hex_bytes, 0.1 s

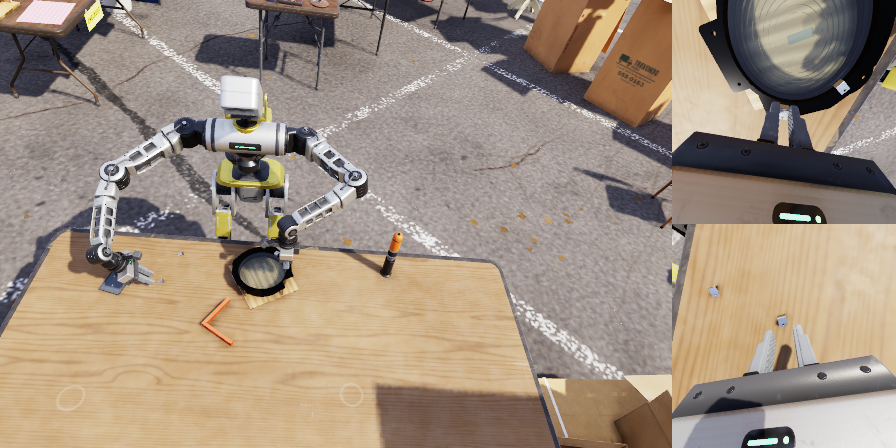R -511 1355 922, 55 81 19, 32 0 -95, 26. L -27 1303 989, 0 100 1, -1 -1 100, 13. Base. Camera 1396, 9 73 68, 99 -12 0

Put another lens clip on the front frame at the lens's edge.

800800800800800800C35800800833800800800FF6800800800
